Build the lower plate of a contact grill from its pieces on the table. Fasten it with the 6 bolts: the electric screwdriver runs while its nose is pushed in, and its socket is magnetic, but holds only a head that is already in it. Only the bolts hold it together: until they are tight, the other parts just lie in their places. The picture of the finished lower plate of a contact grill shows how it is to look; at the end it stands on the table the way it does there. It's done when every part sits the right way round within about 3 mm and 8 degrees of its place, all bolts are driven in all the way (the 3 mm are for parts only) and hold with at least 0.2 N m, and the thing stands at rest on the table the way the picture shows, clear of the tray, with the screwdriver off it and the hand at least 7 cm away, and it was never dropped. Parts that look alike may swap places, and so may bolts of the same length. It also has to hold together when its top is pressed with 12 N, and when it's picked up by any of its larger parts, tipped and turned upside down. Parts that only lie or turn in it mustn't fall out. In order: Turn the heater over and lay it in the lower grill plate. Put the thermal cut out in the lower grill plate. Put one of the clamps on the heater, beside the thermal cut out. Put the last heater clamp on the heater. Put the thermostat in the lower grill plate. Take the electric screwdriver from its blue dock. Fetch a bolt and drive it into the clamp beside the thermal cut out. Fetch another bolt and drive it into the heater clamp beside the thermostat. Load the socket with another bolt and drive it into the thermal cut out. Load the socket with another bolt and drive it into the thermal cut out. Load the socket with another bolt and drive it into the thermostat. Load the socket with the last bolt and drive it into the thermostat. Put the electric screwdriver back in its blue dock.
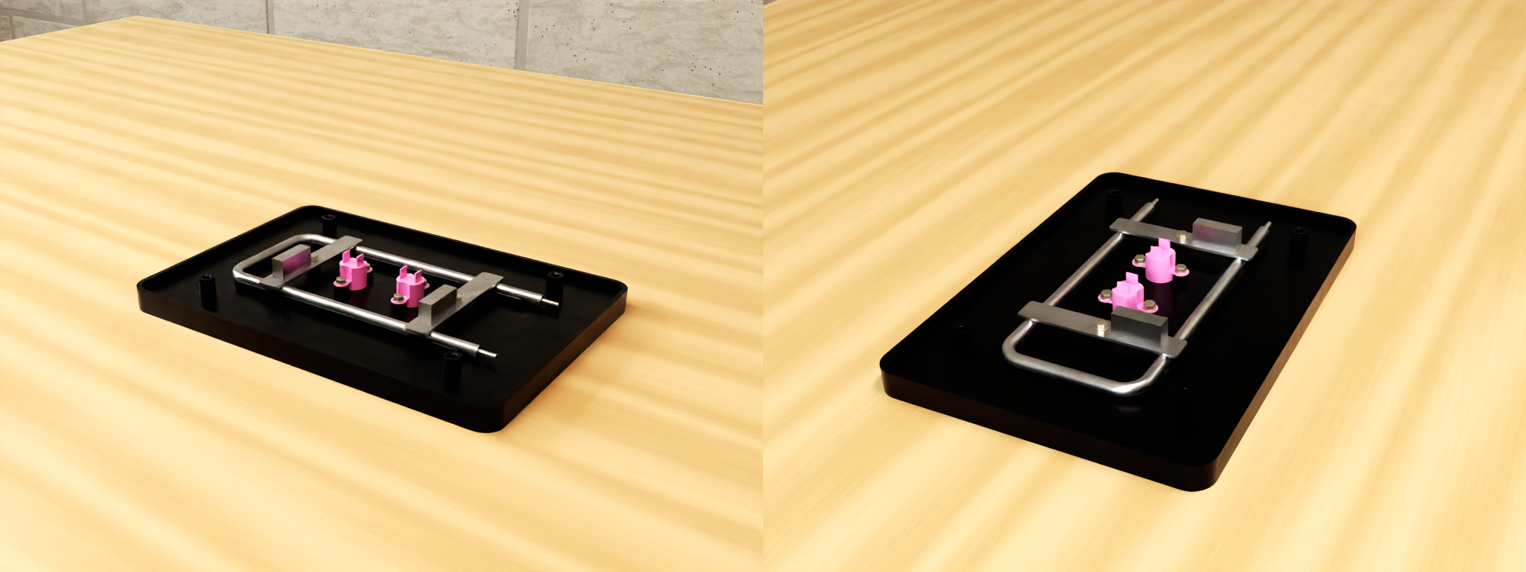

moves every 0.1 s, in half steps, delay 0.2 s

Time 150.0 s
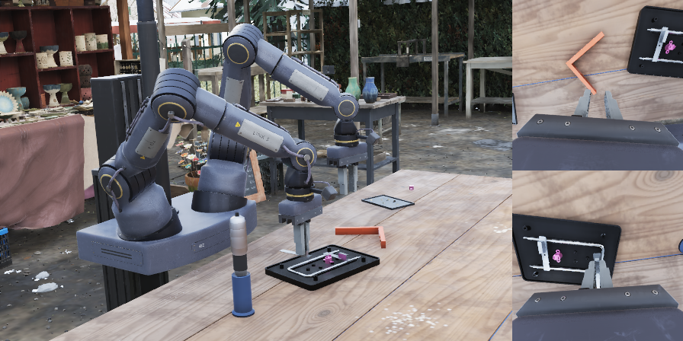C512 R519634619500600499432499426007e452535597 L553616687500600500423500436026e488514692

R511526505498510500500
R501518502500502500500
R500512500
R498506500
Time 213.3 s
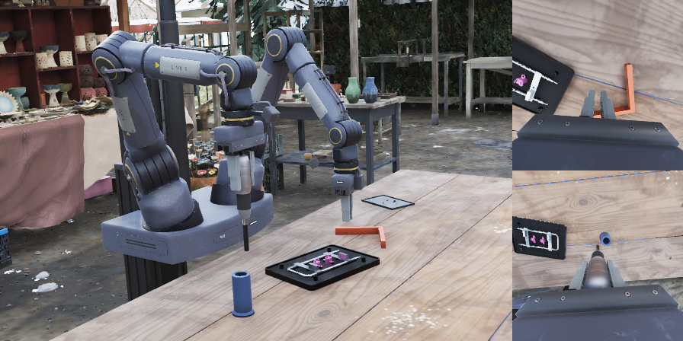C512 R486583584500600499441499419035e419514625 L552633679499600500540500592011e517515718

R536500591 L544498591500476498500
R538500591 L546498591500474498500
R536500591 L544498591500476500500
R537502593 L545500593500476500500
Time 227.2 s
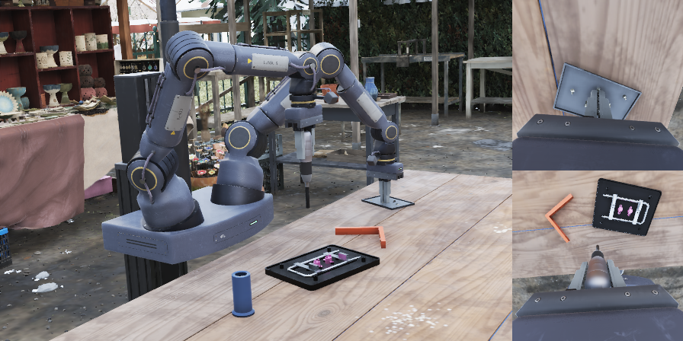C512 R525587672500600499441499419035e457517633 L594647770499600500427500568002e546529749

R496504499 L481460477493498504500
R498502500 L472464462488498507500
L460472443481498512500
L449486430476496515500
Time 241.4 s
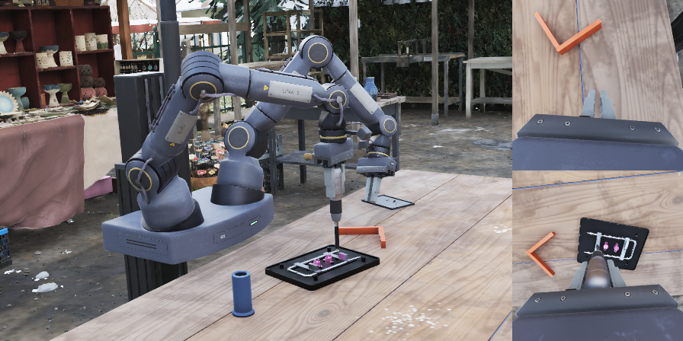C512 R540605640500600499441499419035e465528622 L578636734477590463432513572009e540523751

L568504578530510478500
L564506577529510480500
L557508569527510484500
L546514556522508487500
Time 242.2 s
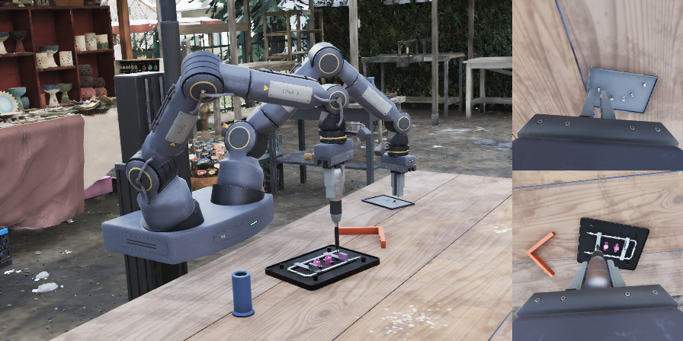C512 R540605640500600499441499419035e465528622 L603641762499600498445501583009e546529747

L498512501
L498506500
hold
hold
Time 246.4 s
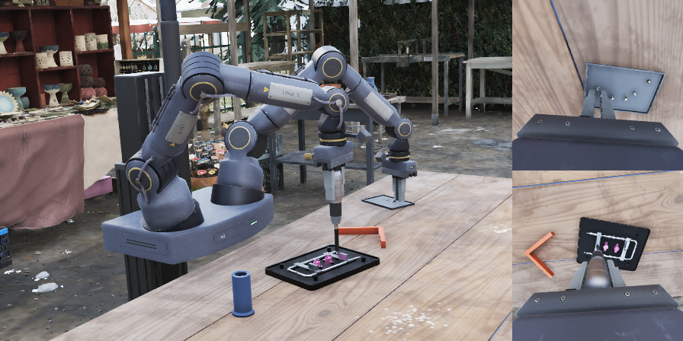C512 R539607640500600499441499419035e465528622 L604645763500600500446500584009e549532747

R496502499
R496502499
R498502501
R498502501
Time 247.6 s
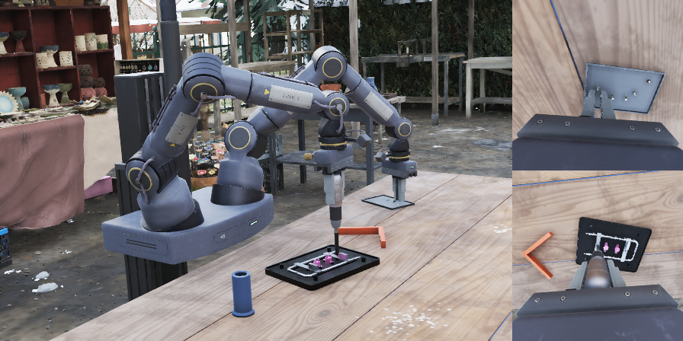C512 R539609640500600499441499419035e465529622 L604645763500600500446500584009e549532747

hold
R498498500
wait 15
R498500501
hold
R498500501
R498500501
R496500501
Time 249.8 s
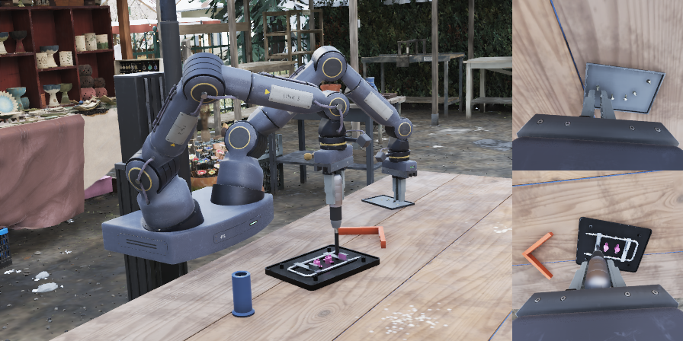C512 R539609640500600499441499419035e466529622 L604645763500600500446500584009e549532747

hold
R494500499
hold
R497500497
R498500500
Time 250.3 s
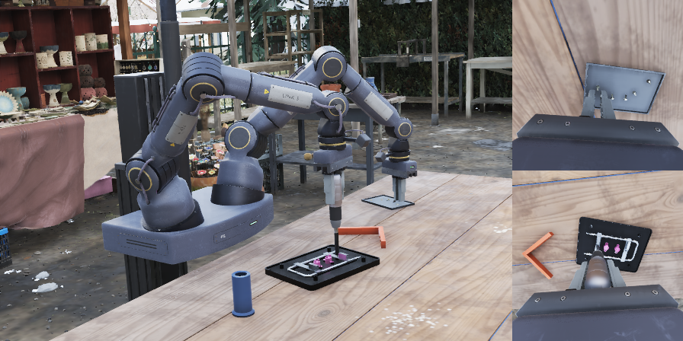C512 R539609640501600499441500419035e465529622 L604645763500600500446500584009e549532747

R500500500
hold
R500500502
R498500501
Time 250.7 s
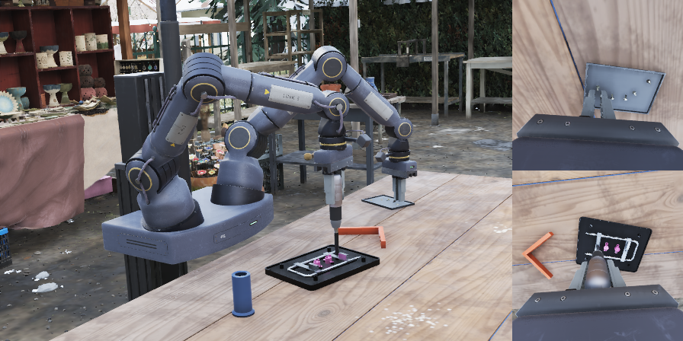C512 R539609640500600499441499419035e466529622 L604645763500600500446500584009e549532747

hold
hold
hold
hold
hold
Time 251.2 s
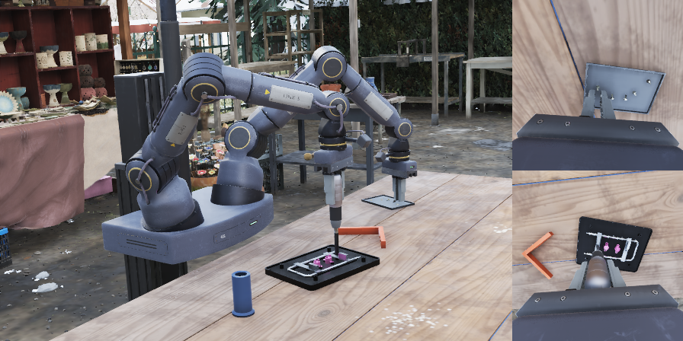C512 R539609641500600499441499419035e466529622 L604645763500600500446500584009e549532747

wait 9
R499502498
R499504498
R498508500
R498508500
R498508500
hold
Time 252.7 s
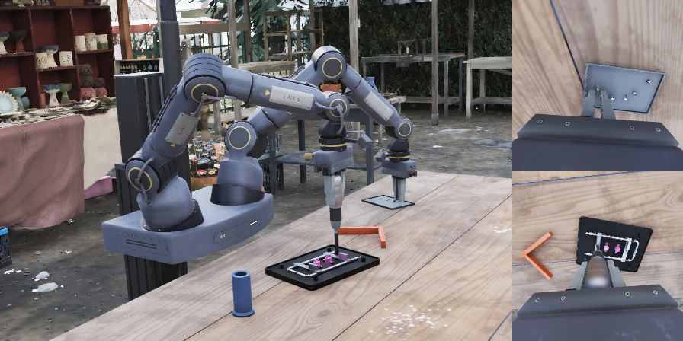C512 R539610641500600499441499419035e466529622 L604645763500600500446500584009e549532747

hold
hold
hold
hold
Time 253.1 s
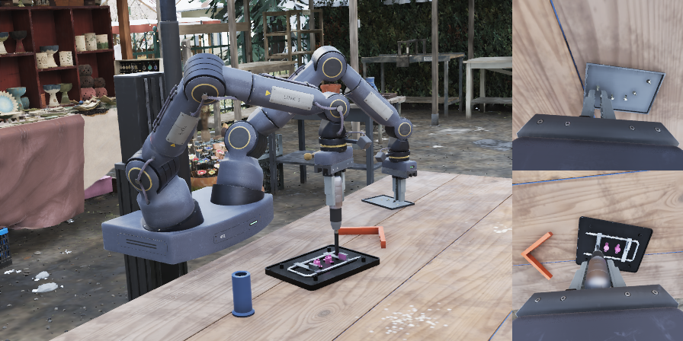C512 R539610641500600499441499419035e466529622 L604645763500600500446500584009e549532747

R496506499
hold
hold
hold
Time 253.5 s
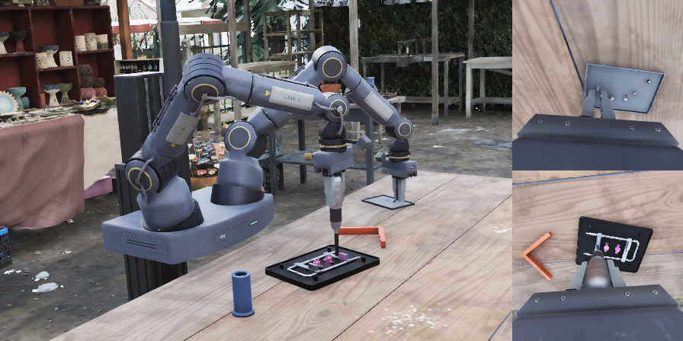C512 R539610641500600499441499419035e466529622 L604645763500600500446500584009e549532747

hold
hold
R498506500
hold
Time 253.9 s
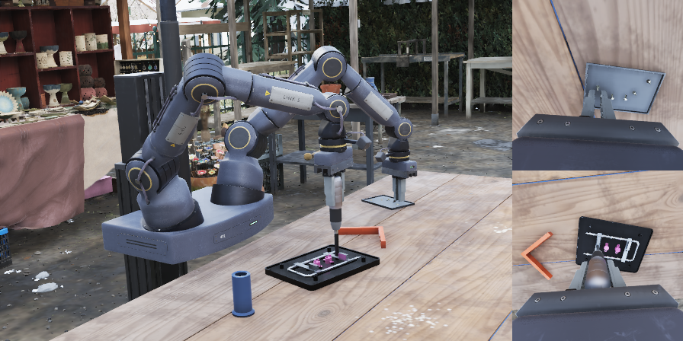C512 R539610641500600499441499419035e466529622 L604645763500600500446500584009e549532747

hold
hold
hold
R496506499
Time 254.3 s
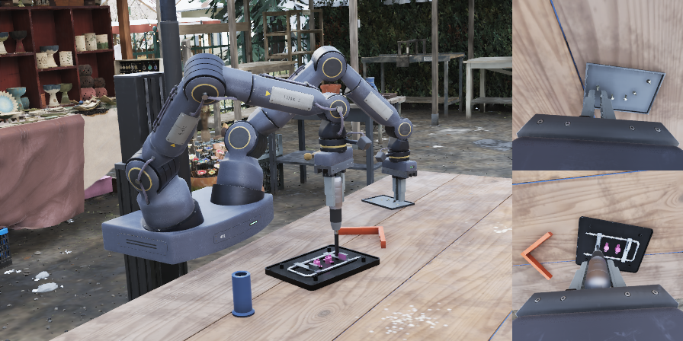C512 R539610641500600499441499419035e466529622 L604645763500600500446500584009e549532747

hold
hold
hold
hold
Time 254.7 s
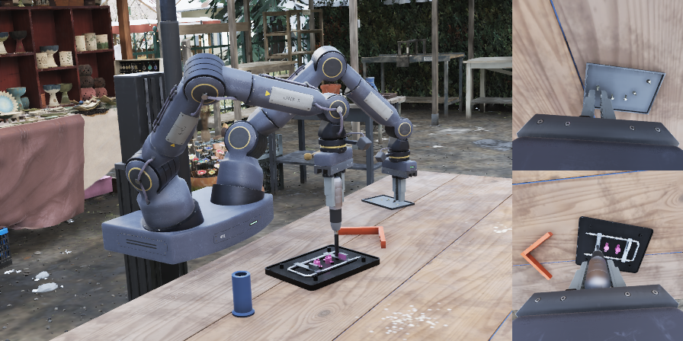C512 R539611641500600499441499419035e466529622 L604645763500600500446500584009e549532747

R498506500
hold
hold
hold
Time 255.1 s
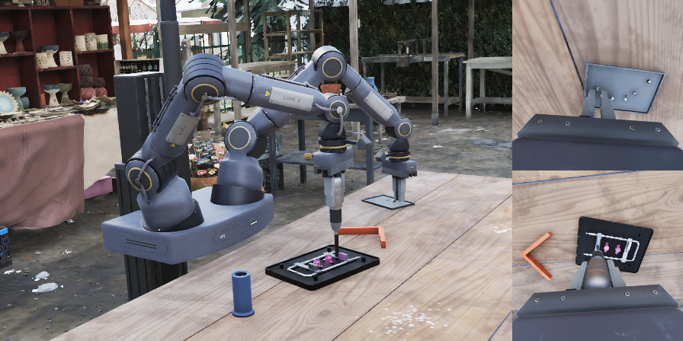C512 R539611641500600499441499419035e466529622 L604645763500600500446500584009e549532747

hold
hold
hold
hold
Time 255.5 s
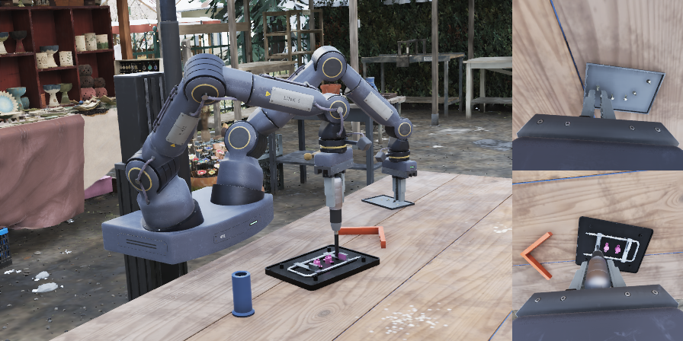C512 R539611641500600499441499419035e466529622 L604645763500600500446500584009e549532747

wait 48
L498500500
R496502499500498498500 L498502500500498500500
R498500500500496498500 L498506500500496500500
R498496500500494500500 L498508501500494500500
R498494500500492500500 L498508501500494500500
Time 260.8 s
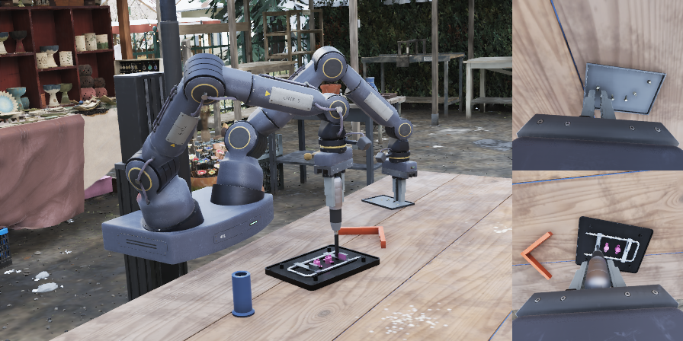C512 R539610640500600499442499419035e466529622 L604646763499600500445500583009e549533747

R496490499500492498500 L498508500
R496478499 L496506499500498498500
R498466500 L496504499
R498464501498504500500 L498502500
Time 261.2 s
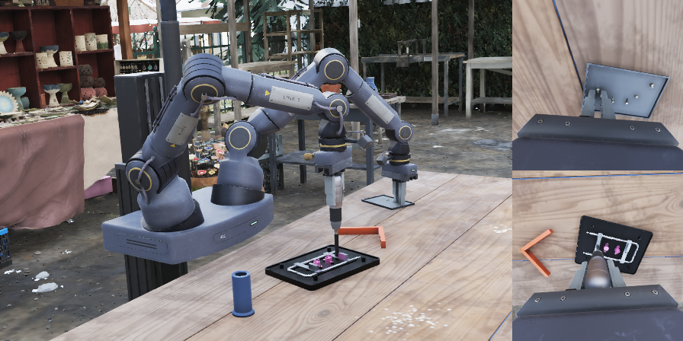C512 R539609640500600499446500416035e466529621 L604648763499600500442500582009e550534747

R498466500498508500500 L498502500500500500491
R498470500500508500500
R498478500500508500500
R498488500
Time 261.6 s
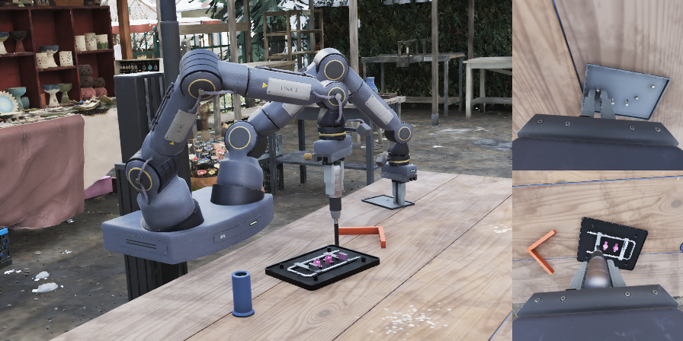C512 R539602640500600499442499418035e464527623 L604648763500600500442500581004e550534747

hold
hold
hold
hold
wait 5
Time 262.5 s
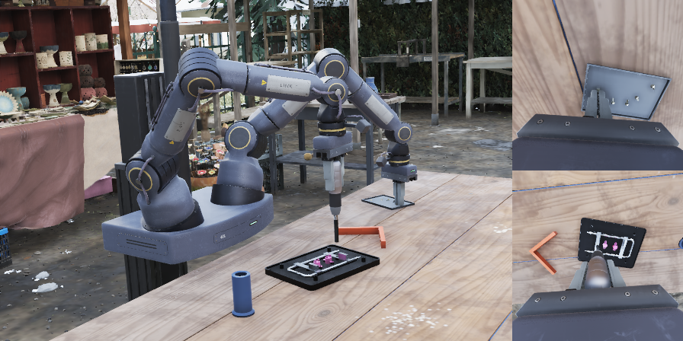C512 R539601640501600499441499419035e464526624 L604648763500600500442500581002e550534747

hold
R498496501
R495494505 L498498501
R491490512 L498494501
R486484523 L498486501
R481476537 L496474499
R475470552 L493464494498500501500
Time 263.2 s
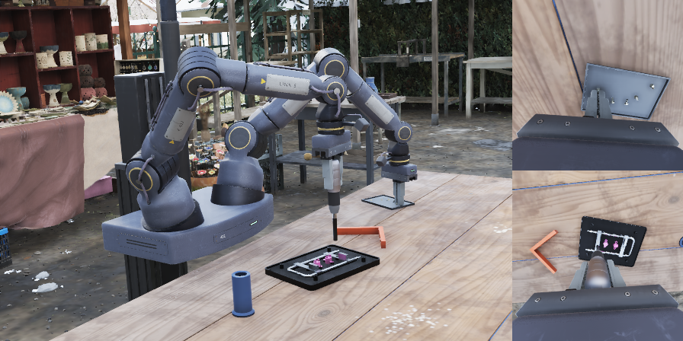C512 R538600642501600498441499420035e463526624 L604647763500600500442500581002e550534747

R468466562 L488458489495498503500
R465466568e488484516 L477462476490496506500
R463464569 L464466460486494509500
R463468567502500500500 L450474443481494512500
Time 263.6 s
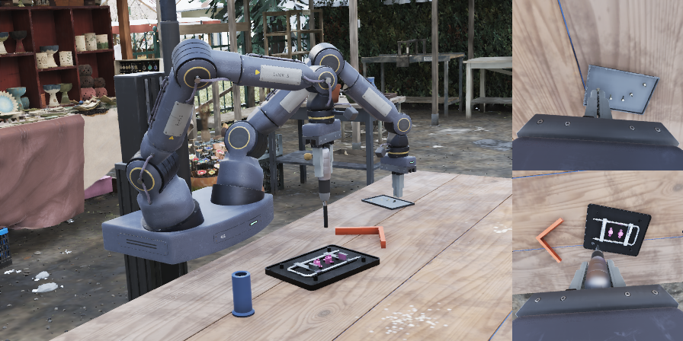C512 R533593656501600498441499419035e459520629 L602639761498600496441502581002e545528748

R467474562 L439484430476492515500
R474486547 L432492422473490518500
R480492538 L428494417470490522500
R488500524 L426496416470490522500
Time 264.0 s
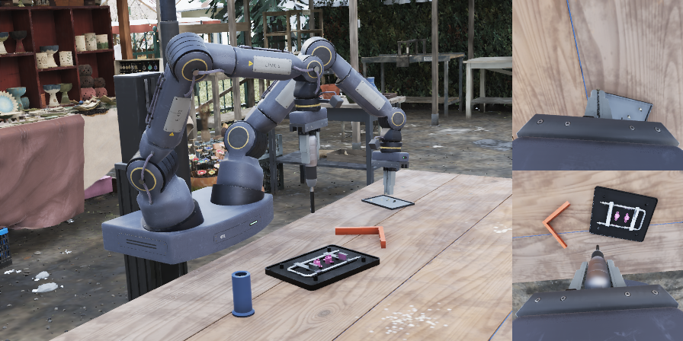C512 R527588668500600499441499420035e457518632 L592636749490598482436507577002e541525749

R493506511 L428496417472490522500
R495508503 L428496417472490522500
R496504499 L427496419472490522500
R496500499 L427494421472492524500
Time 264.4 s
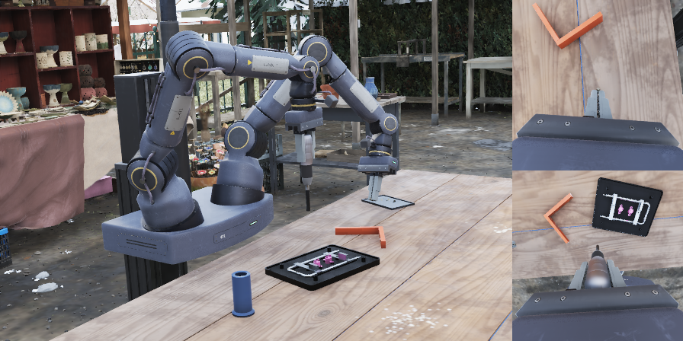C512 R525589672500600499441499419035e457517634 L576635731476589461429512570002e539523751

L427492419472492524500
R498498500 L427492419472492524500
L429494421472492524500e518516492
L429494419474492524500
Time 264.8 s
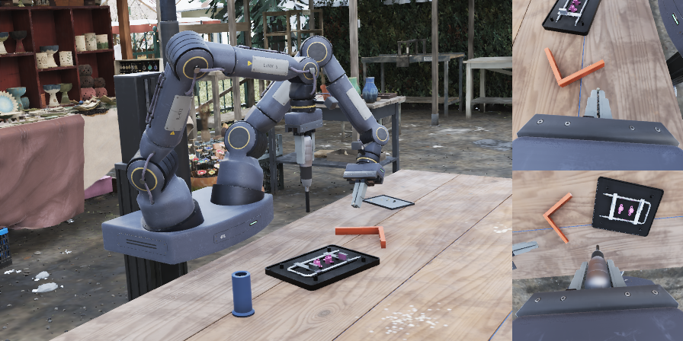C512 R525590672500600499441499419035e457517634 L560634713465574442423512562002e540523752

L428494417474494524500
L427492419473494526500
L430492423474494524500
L432492424475494525500
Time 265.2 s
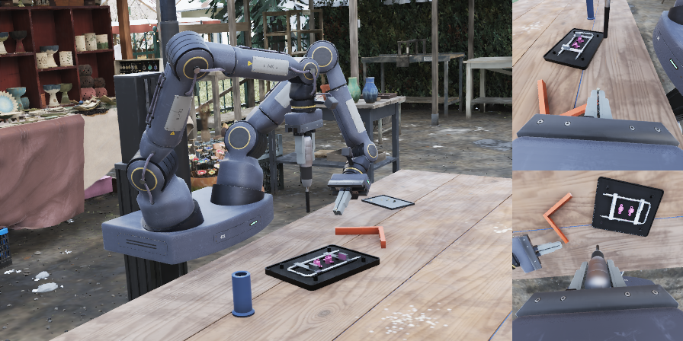C512 R525590672500600499441499419035e457517634 L545633696456554428418509556002e544527750

L435492429478496523500
L445494437481498518500
L454496446487498513500
L467498457492498508500
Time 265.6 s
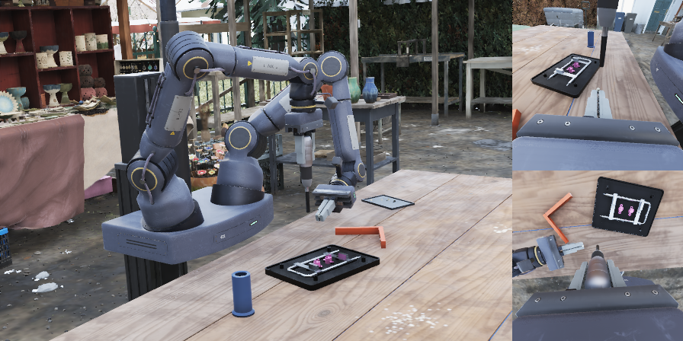C512 R525590672500600499441499419035e457517634 L531632680451532419415502552002e551536747

L476500470495500503500
L486500482
L492500490500500500500
L495500497
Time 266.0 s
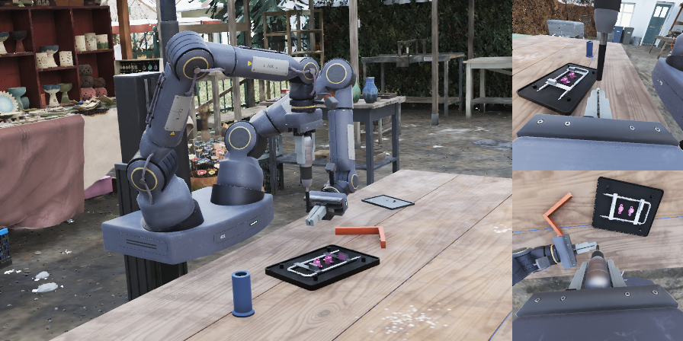C512 R525590672500600499441499419035e457517634 L525632672450525417414501552002e555541743

hold
L498498500
hold
hold
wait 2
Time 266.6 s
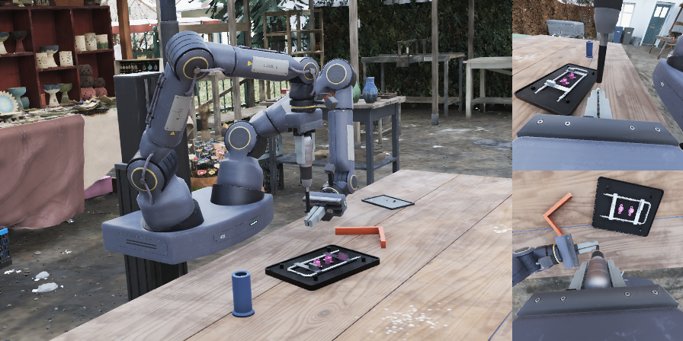C512 R525590672500600499441499419035e457517634 L524632671450525417414501552002e555542742

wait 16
R498500500500508500500
R496508499500524500500
R496512499500536500500
R496508499500542500500
R498506501500542500500
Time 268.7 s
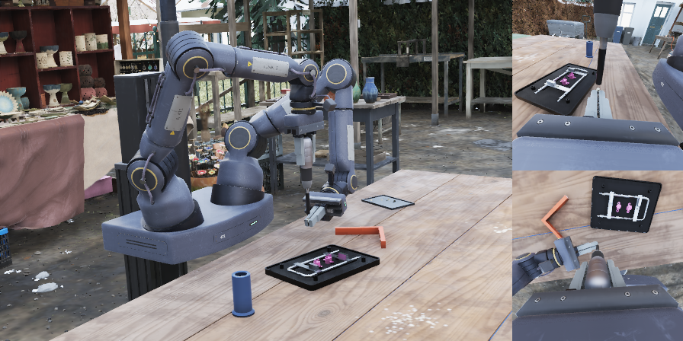C512 R525591672500600499432499427035e457517634 L524632671450525417414501552002e555542742

R498504501500540500500
R498504500500538500500
R496502499500540498500
R496502499500540498500
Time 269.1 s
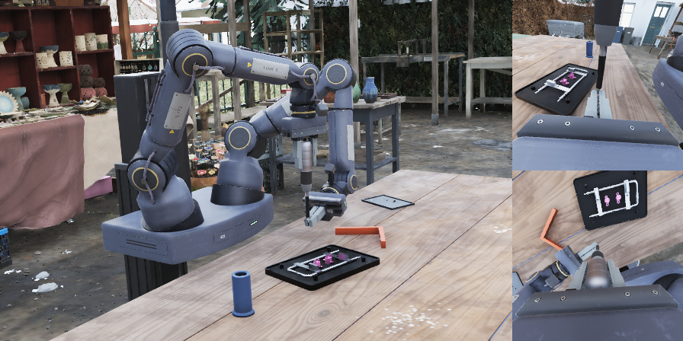C512 R525593672500600499413499451035e457516636 L524632671450525417414501552002e555542742

R496500499498542500500e503498505
R498500500498514500500
R500500498500458500500
R498500500500414500500
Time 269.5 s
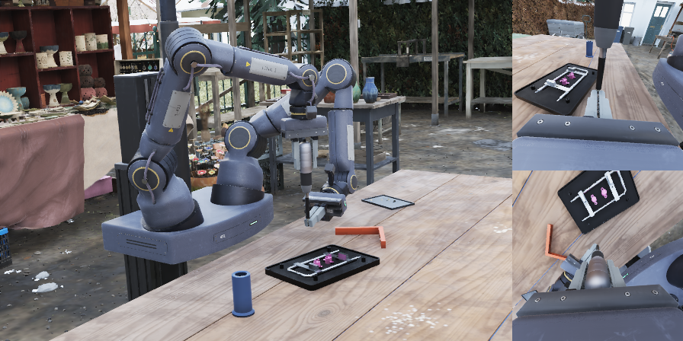C512 R525594672500600499403500478035e456515638 L524632671450525417414501552002e555542742

R498500501500398500500
R497500503500396500500 L498496501
R495502503500396500500e513522472
R496502501500398500500
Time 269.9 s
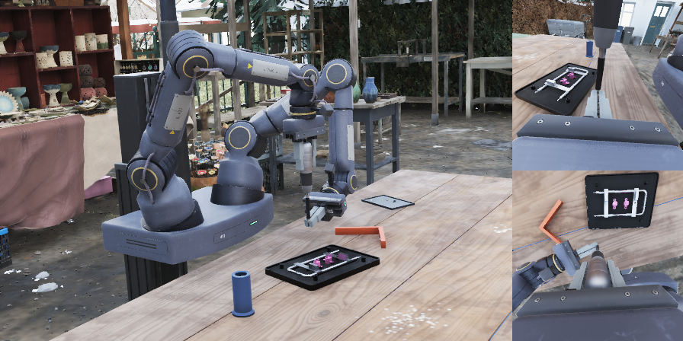C512 R525594672500600499434500425035e458516635 L524632671450525417414501552001e555542742

R494500499500396500500
R496498499500438500500
R497498497500518500500
R499498498500578502500
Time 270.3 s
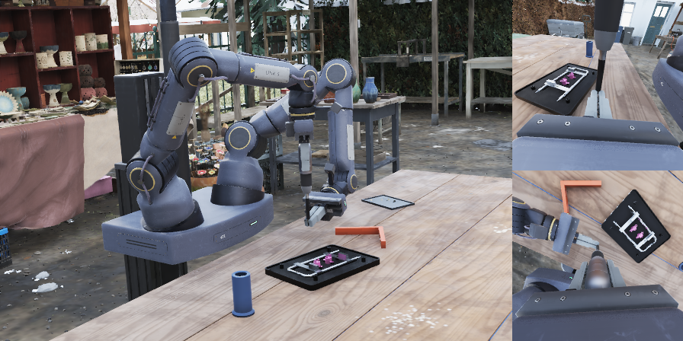C512 R524595672501600499503499400035e460521629 L524632671450525417414501552001e555541742

R500498500500600502500e499486520
R500498500498602500500
R500498502498604500500
R498498501498602500500
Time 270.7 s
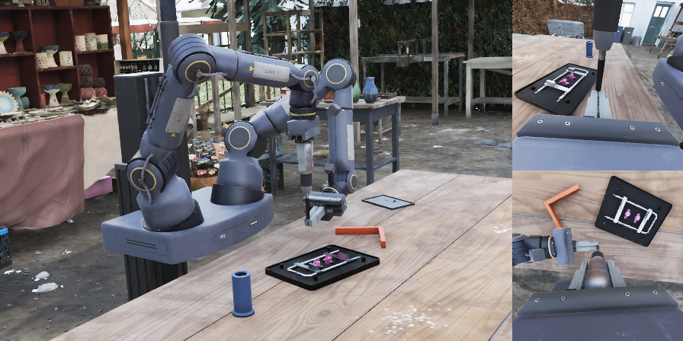C512 R525595672500600500449500414035e459518632 L524632671450525417414501552001e555541742

R496498501498604500500e495488521
R496498499500562500500
R496498499500482500500
R496500499500422500500
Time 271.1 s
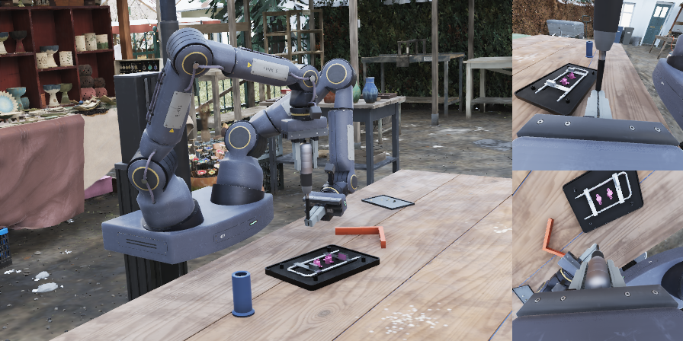C512 R525595672500600499404500471035e457515637 L524632671450525417414501552001e555542742

R496500499500398500500
R498500500500414500500
R498500500500458500500
R498500500
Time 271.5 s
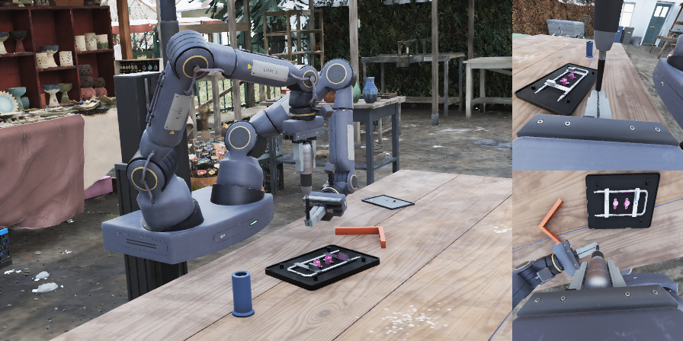C512 R524595672501600499432500426035e458516634 L524632671450525417414501552001e555542742

hold
hold
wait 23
L498496500498500501514
L498498500498500500508
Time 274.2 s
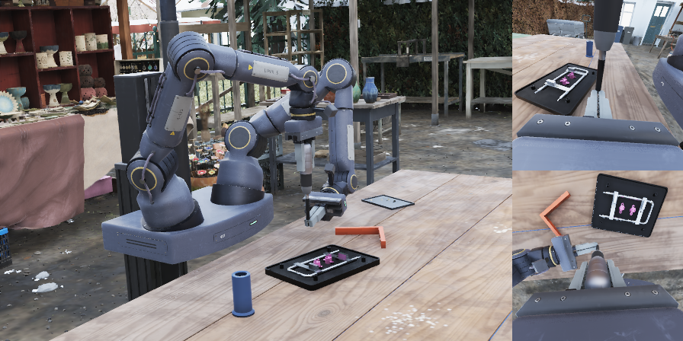C512 R524595672500600499441500420035e458517633 L524632671450525417414501552002e555541742

hold
L498498501500500500500
hold
L500500502
